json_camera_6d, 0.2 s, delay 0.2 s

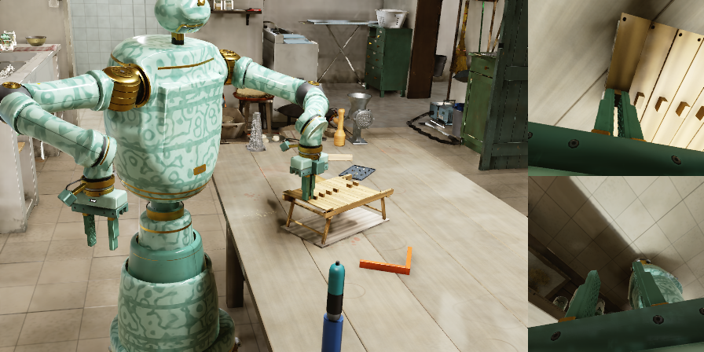R -353 144 1259, -3 94 34, -95 -13 28, 44. L 127 56 1669, -2 94 33, 75 -21 63, 7. Base. Camera 1507, 2 -94 -34
{"right": {"position": [-0.353, 0.144, 1.259], "rotation": [-0.307, 0.315, -0.898, -0.952, -0.126, 0.280], "gripper": 0.044}, "left": {"position": [0.127, 0.056, 1.669], "rotation": [-0.663, -0.265, 0.700, 0.748, -0.205, 0.631], "gripper": 0.007}, "base": [0.000, 0.000, 0.000]}

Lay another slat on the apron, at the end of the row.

{"right": {"position": [-0.354, 0.144, 1.259], "rotation": [-0.307, 0.316, -0.897, -0.951, -0.127, 0.281], "gripper": 0.044}, "left": {"position": [0.126, 0.058, 1.671], "rotation": [-0.663, -0.265, 0.700, 0.748, -0.205, 0.631], "gripper": 0.000}, "base": [0.000, 0.000, -0.001]}
